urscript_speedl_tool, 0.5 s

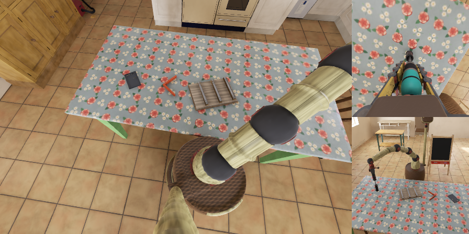R 771 630 498, 0 100 -2, 22 -2 -98, 34. Base. Camera 1624, 0 91 40, 100 0 0

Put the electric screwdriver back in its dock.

speedl(in_tool([0.000, -0.003, 0.106, 0.00, 0.00, 0.00]), a=5)
rq_move(255)
set_base([0.000, 0.000, 0.000])
